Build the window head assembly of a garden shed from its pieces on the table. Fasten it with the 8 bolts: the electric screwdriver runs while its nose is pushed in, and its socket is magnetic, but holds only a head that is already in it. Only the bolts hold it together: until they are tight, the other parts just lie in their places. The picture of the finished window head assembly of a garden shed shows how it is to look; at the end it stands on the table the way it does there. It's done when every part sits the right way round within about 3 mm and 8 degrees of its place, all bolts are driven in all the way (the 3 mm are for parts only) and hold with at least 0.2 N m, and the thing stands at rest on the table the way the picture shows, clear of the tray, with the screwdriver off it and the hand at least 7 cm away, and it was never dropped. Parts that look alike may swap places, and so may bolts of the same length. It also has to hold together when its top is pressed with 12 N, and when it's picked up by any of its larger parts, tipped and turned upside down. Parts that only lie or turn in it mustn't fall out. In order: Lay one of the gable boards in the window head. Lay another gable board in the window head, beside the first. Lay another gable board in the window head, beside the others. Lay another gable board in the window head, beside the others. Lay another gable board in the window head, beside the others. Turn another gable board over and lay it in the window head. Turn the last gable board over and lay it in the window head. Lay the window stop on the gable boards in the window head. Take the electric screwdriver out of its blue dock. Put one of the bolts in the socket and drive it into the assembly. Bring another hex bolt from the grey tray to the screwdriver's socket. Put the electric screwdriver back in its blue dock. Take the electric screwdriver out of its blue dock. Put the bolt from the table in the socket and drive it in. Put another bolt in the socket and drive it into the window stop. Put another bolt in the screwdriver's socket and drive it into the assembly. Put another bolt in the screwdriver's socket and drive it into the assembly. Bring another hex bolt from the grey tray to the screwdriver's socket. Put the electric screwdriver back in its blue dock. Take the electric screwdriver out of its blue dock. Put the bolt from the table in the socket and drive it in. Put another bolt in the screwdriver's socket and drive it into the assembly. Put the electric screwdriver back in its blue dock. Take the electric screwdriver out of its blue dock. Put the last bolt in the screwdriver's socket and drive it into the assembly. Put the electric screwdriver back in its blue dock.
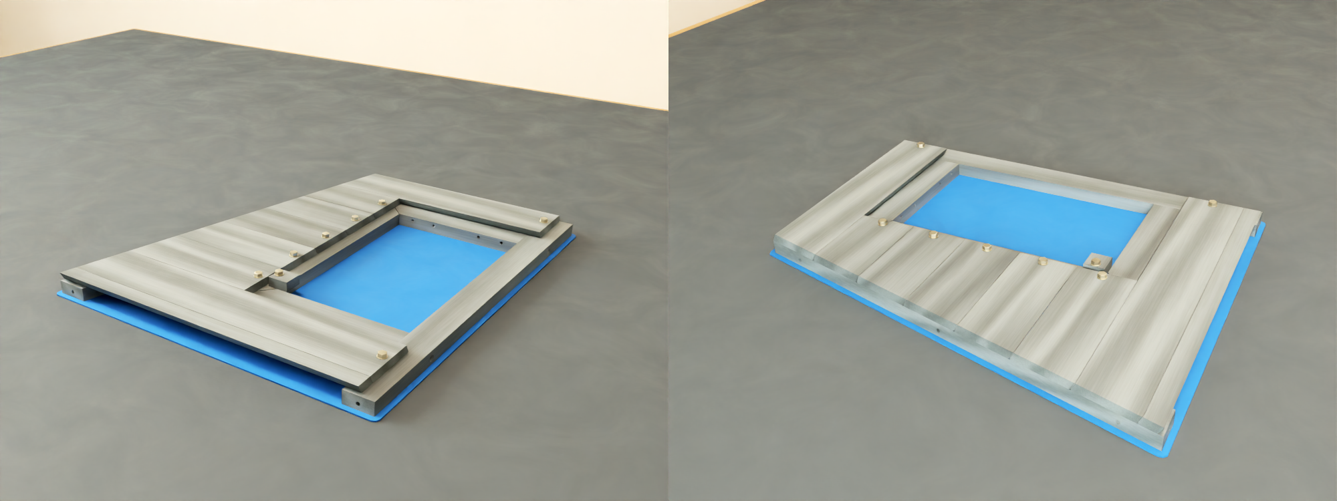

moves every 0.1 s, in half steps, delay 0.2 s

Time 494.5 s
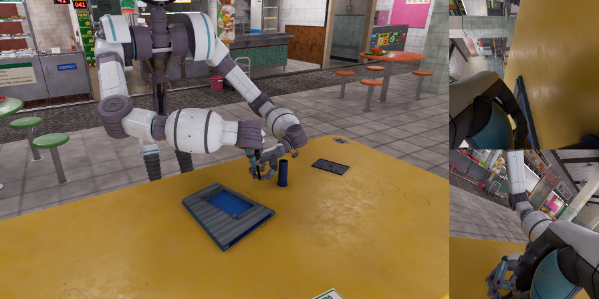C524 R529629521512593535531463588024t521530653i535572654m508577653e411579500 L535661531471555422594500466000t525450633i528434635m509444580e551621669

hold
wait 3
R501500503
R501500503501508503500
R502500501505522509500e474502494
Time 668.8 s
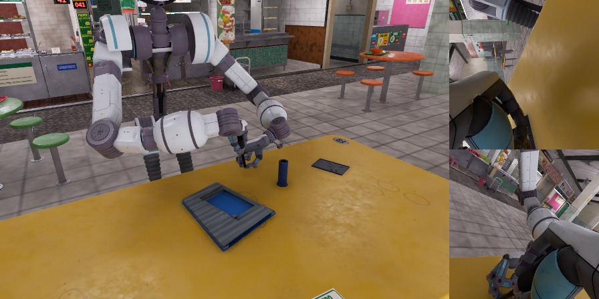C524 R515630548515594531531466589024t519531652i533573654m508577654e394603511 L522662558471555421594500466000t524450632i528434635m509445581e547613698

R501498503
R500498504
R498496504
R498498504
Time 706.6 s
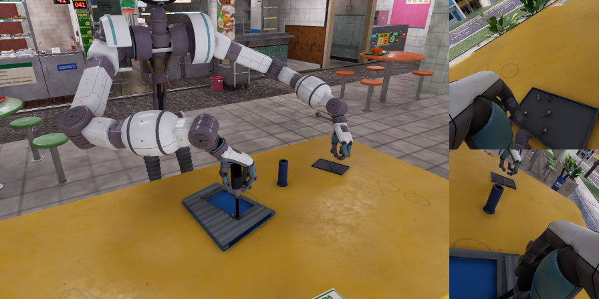C524 R510637480497600500596503527024t520531652i534572654m508577654e379587499 L634665584489599495473502596000t524457633i527427635m508446593e573577699

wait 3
Rt503531490
R503496499
R503490499
R503484499
R498480499
R493482501
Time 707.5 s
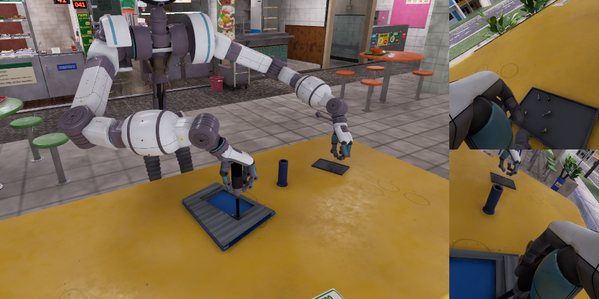C524 R510636480497600500596503527024t520531652i534572654m508577654e379587499 L634665584489599495473502596000t524457633i527427635m508446593e573577699

R488486503
R483490503
R481494502
R484496501
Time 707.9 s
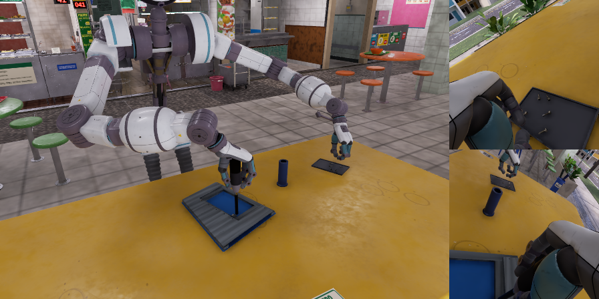C524 R508633480497600500596503527024t520531652i534572654m508577654e377586499 L634665584489599495473502596000t524457633i527427635m508446593e573578699

R488496501m500484493
hold
hold
hold
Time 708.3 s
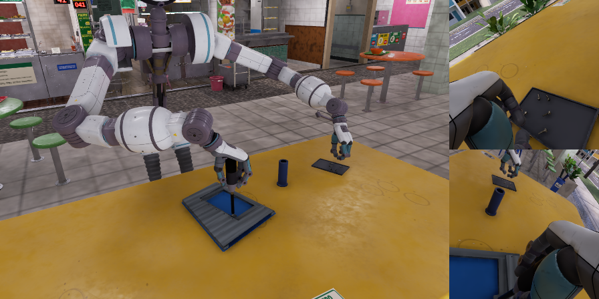C524 R505633480497600500596503527024t520531652i534572654m509577654e375586499 L634665584489599495473502596000t524457633i527427635m508446593e573578699

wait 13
R500500500
R500504500e501494498
R500506500
R500504500
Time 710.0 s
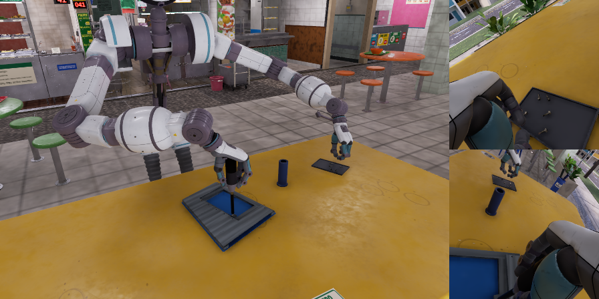C524 R505633480497600500596503527024t520531652i534572654m509577654e375586499 L634665584489599495473502596000t524457633i527427635m508446593e573577699

R500506500
R500502500
R500500500
R500500500
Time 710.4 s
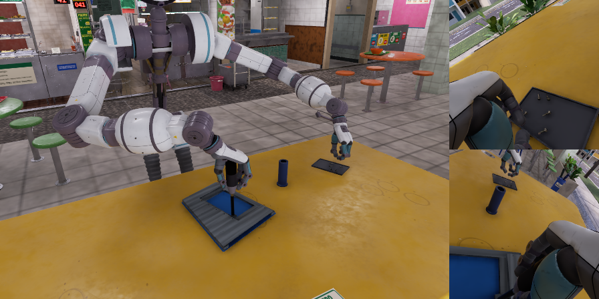C524 R505635480497600500596503527024t520531652i534572654m509577654e375586499 L634665584489599495473502596000t524457633i527427635m508446593e573577699

hold
hold
hold
Rt504531490
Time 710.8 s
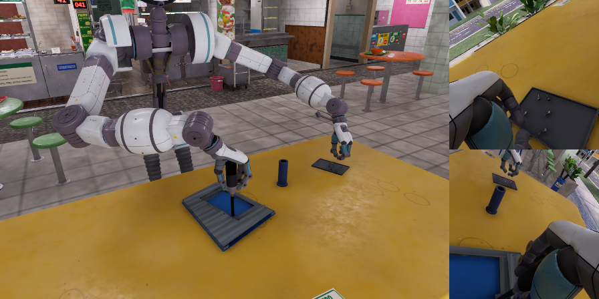C524 R505635480497600500596503527024t520531652i534572654m509577654e375586499 L634665584489599495473502596000t524457633i527427635m508446593e573577699

hold
R500502500
R500508500
R500516500
R500518500
R498518499
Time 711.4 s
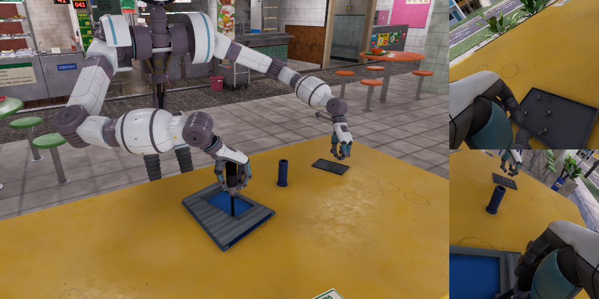C524 R506636480497600500596503527023t520531652i534572654m509577654e375586499 L634665584489599495473502596000t524457633i527427635m508446593e573578699

R498518499
R498520499
hold
Rt505531490i497487495
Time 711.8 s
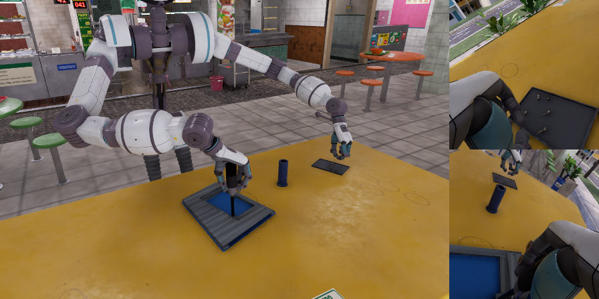C524 R506636480497600500596503527023t520531652i534572654m509577654e375587499 L634665585489599495473502596000t524457633i527427635m508446593e573578699

hold
hold
Re506532516
hold
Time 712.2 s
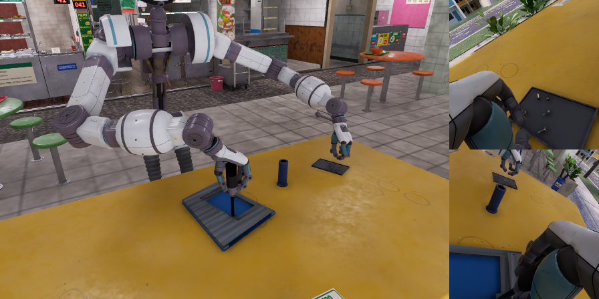C524 R506636480497600500596503527023t520531652i533572654m509577654e375587499 L634665585489599495473502596000t524457633i527427635m508446593e573578699

hold
hold
hold
hold
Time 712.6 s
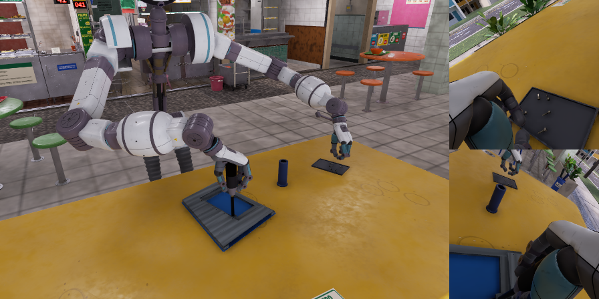C524 R505637480497600500596503527023t520531652i533572653m509577654e376590501 L634665585489599495473502596000t524457633i527427635m508446593e573578699

R500516500
hold
hold
R498516499
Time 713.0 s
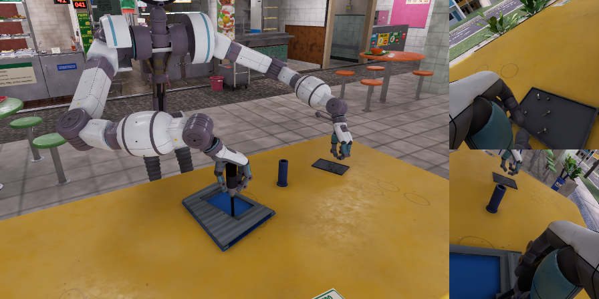C524 R506637480497600500596503527023t520531652i533572653m509577654e376590501 L634665585489599495473502596000t524457633i527427635m508446593e573578699

hold
R498518499
hold
hold
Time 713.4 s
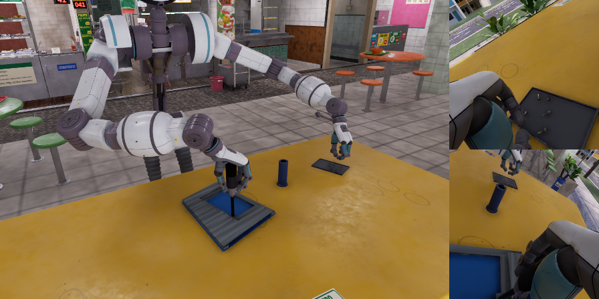C524 R506637480497600500596503527023t520531652i533572653m509577654e376590501 L634665585489599495473502596000t524457633i527427635m508446593e573577699

hold
hold
hold
hold
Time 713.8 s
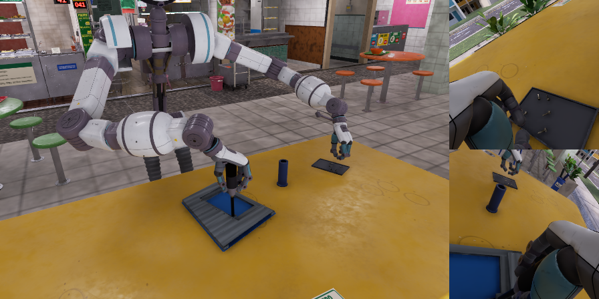C524 R505637480497600500596503527023t520531652i533572653m509577654e376590501 L634665585489599495473502596000t524457633i527427635m508446593e573578699

hold
hold
Rt510531491i498489496
R501518498
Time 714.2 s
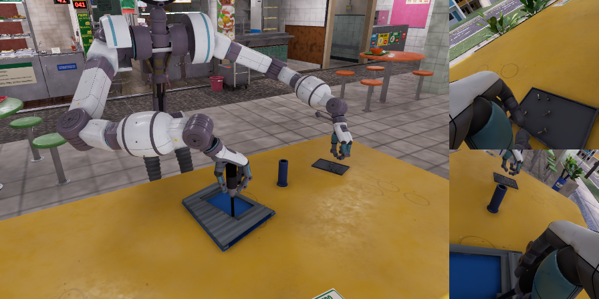C524 R505637480497600500596503527023t517530652i533571653m510577654e376590501 L634665585489599495473502596000t524457633i527427635m508446593e573577699

hold
R497514501
R497510501
R499506502502496501500
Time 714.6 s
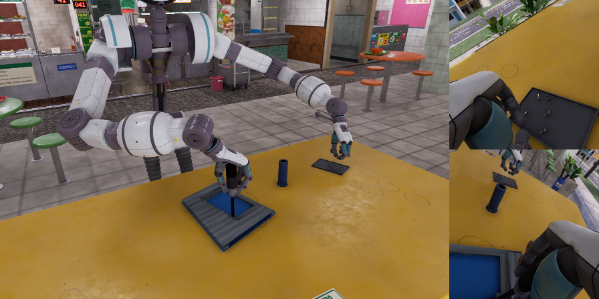C524 R506637480497600500596503527023t519530652i534571653m510577654e376590501 L634665585489599495473502596000t524457633i527427635m508446593e573577699

R499504502501490503500i497488495
R499502502500488500500
R497500501500488500500t507531490
R497500501502492501500
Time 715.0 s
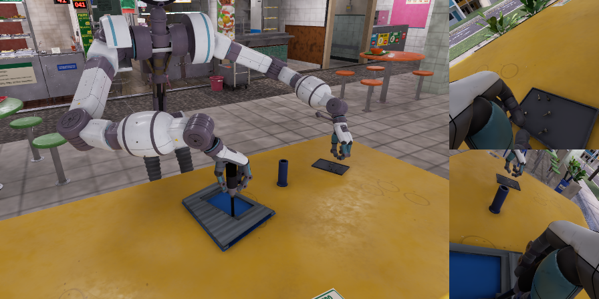C524 R506636480497600499595503532024t520530652i533572653m509577654e377590501 L634665584489599495473502596000t524457633i527427635m508446593e573577699

R500498500
R500494500501502503500
R499492502499506502500t506531491
R499492502500504500500
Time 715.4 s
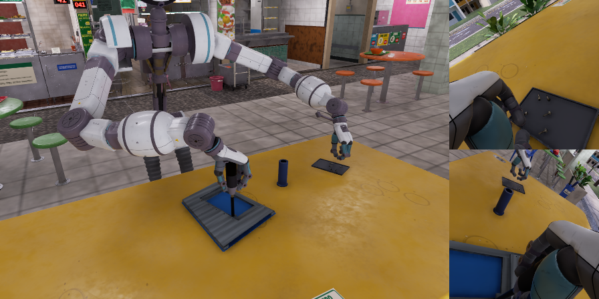C524 R505636480497600499594503535024t520531652i533573654m509577654e377589501 L634665584489599495473502596000t524457633i527427635m508446593e573577699

Ri498486495
hold
hold
Rt503530490
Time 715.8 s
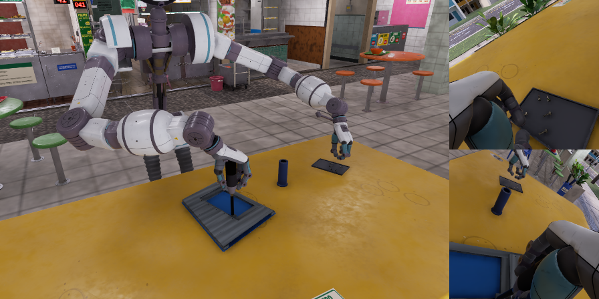C524 R505635480497600499594503533024t522531652i534573654m509577654e377589501 L634665584489599495473502596000t524457633i527427635m508446593e573577699

hold
hold
hold
hold
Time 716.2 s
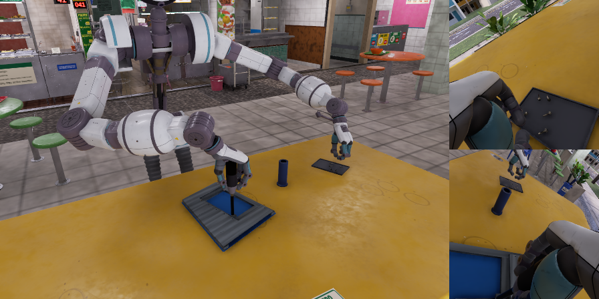C524 R505635480497600499594503533024t522531652i535573654m509577654e377589500 L634665584489599495473502596000t524457633i527427635m508446593e573577699

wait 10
Rt503530491
hold
hold
hold
Rt502530490
hold
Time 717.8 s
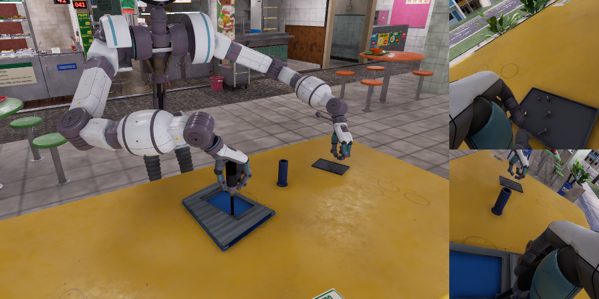C524 R505635480497600500594503533024t522531652i535573654m509577654e377589501 L634665584489599495473502596000t524457633i527427635m508446593e573577699

hold
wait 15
Li500499500
L491504500500496500500t500501500
L481510498500490500500t501500500e502484510
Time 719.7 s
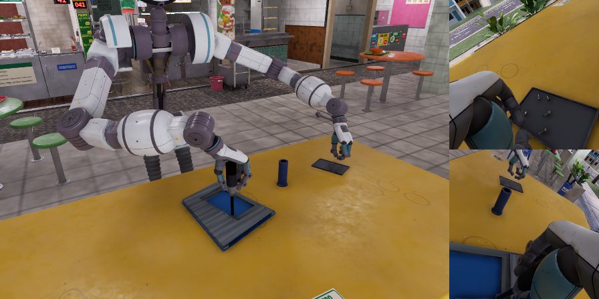C524 R505635480497600500594503533024t521531652i535572654m509577654e377589501 L634665584489599495473502596000t524457633i527427635m508446593e573577699

Ri496486494 L470516497500486500500t500502500i499498500
L464518496500484500500
L469522496500486500500
Rt503530491 L484520497
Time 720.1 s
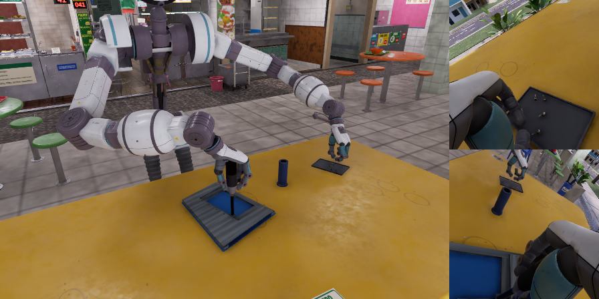C524 R505635480497600500594503533024t521531652i534573654m509577654e377589501 L629668584490599495466501594002t524458633i527425635m508446593e573574702

L495516497500498500500
L500510500
L500504500500496500500
L500502500500494500500
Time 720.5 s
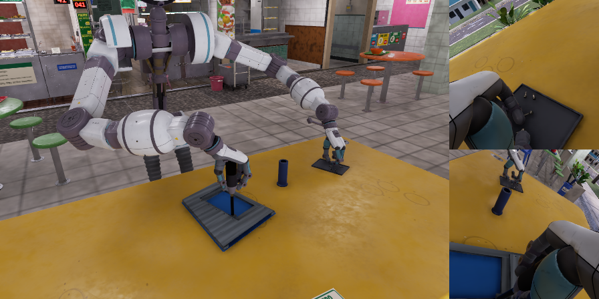C524 R505635480497600500594503533024t521531652i533573654m509577654e377589501 L626672583490599494461501592003t524459633i526424635m508446593e572575702

L501500494500486500500
L502500490500476500500
L505500489500468500500
L508500488498466499500
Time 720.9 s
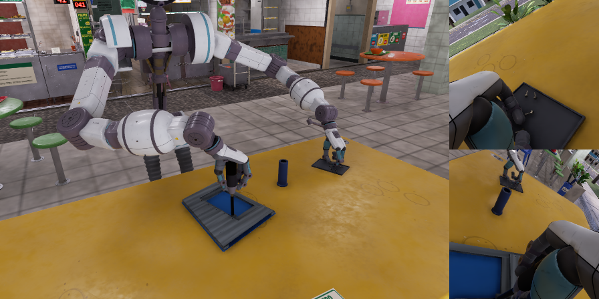C524 R505635480497600500594503533024t521531652i533573654m509577654e377589501 L627672582490599493451501587003t524459633i526424635m508446593e572575702

Rt502530491 L510500489499466497500
L511500492501468498500
L512500494501472498500
Ri498486495 L511500496501476498500
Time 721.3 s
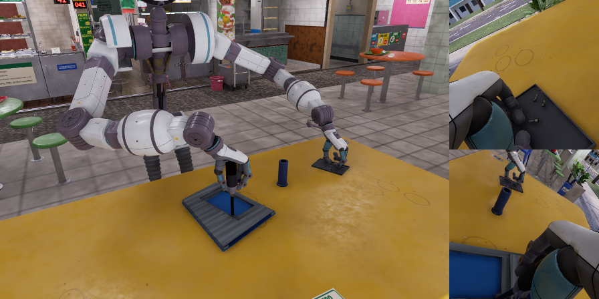C524 R505635480497600500594503533024t520531652i533573654m509577654e377589501 L628672580492599491433502574003t524459633i526424635m508446593e568584702

L507496499501484498500
L502490501
L500486500
L501486503
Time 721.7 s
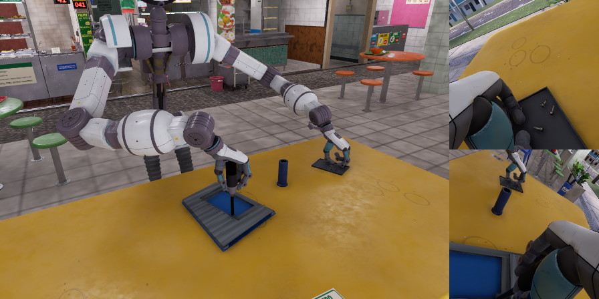C524 R505635480497600500594503533024t520531652i534572654m509577654e377589501 L630672579494599490422502563003t524459633i526424635m508446593e565590702

L501490503
hold
hold
hold
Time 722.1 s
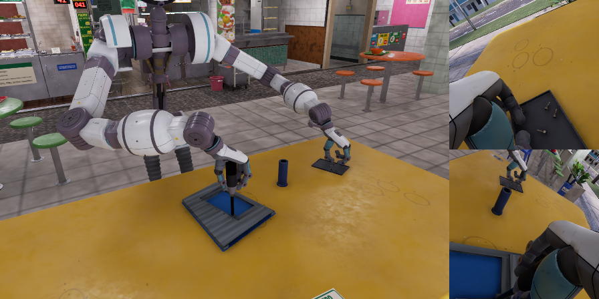C524 R505635480497600500594503533024t520531652i534572654m509577654e377589501 L630669579494599490422502563003t524459633i526424635m508446593e565588702

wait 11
Rm499483492
hold
hold
hold
Rm498483492
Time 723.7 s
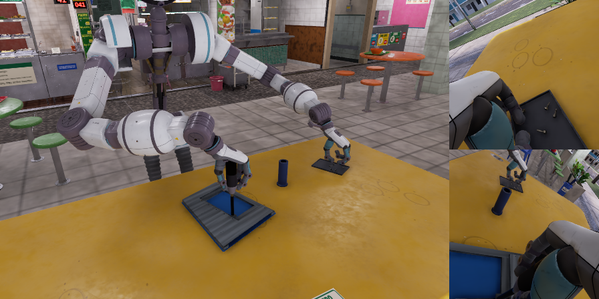C524 R505635480497600500594503533024t520531652i534572654m510577654e377589501 L630669579494599490423502563003t524459633i526424635m508446593e565588702

hold
hold
Rt503530491
hold
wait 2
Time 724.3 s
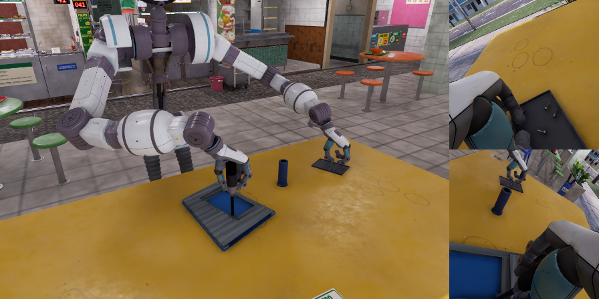C524 R505635480497600500594503533024t520531652i534572654m509577654e377589501 L630669579494599490423502563003t524459633i526424635m508446593e565588702

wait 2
L500498500500502500500t500498500i500502500
L498498499500504500500t500497499i500502499
L499498497501510498500t501495498i501504498m500500497
L499498497502518496500t501493497i501506497m500501496
L498496495500526496500
L498494490502532496500m500500496
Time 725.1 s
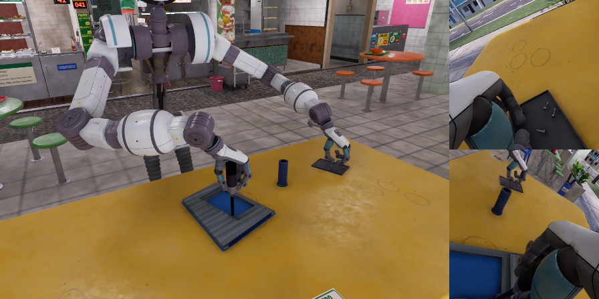C524 R505635480497600500594503533024t520531652i534572654m509577654e377589501 L630669579495599491426502568000t524455632i527427634m508446591e567585702

L499492488503534495500t499505503i499496503m500500503
L500488487503536495500t499506503m500500503
L499492488502536496500
L502488486502536496500m500499502
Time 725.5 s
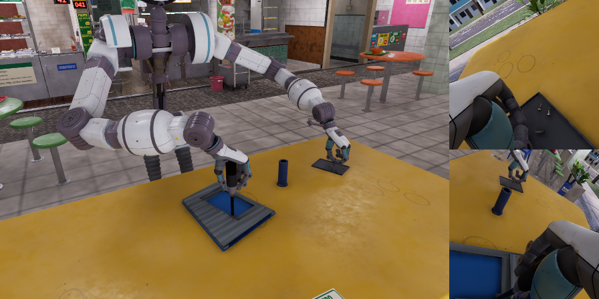C524 R505635480497600499594503533024t520531652i534572654m509577654e377589501 L630668577497600494445503583000t524453632i527429634m508446590e573575700

L501488487504536495500
L502488486504536495500
L501490485505536498500
L498492486505536498500
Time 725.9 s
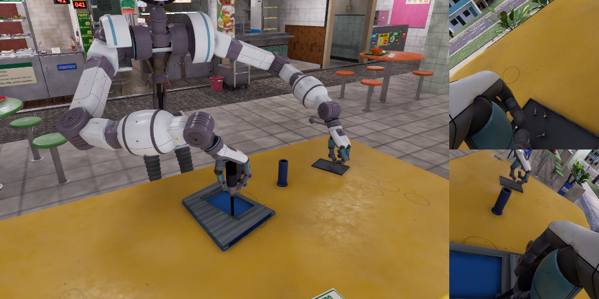C524 R505635480497600499594503533024t520531652i534572654m509577654e377589501 L630665574500600498473502596001t524457633i527426636m508446592e577572695

L500492487505536498500
L501494489505536498500
L499494488505536498500
L500494491508536497500
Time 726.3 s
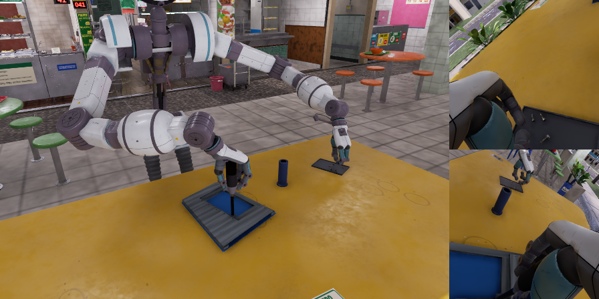C524 R505635480497600499594503533024t520531652i534572654m509577654e377589501 L630664571502600501500499600001t524457633i527426636m508446593e577578689

L502494492508536497500
Ri497486494 L500498491507536499500
L500498491506536501500
L498498495506536501500
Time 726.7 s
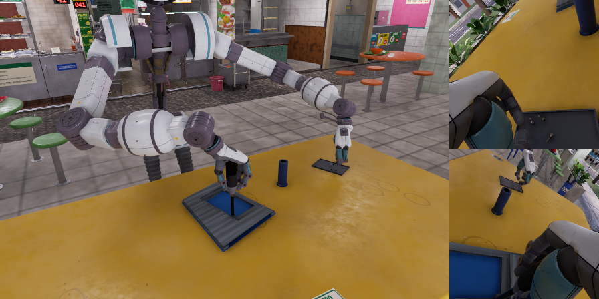C524 R505635480497600499594503533024t520531652i534572654m509577654e377589501 L630663570504600505524494597001t524457633i527426636m508446593e578582681

L499500497506536501500
L499502497508536502500
L498502499508536502500
L500502500508536502500
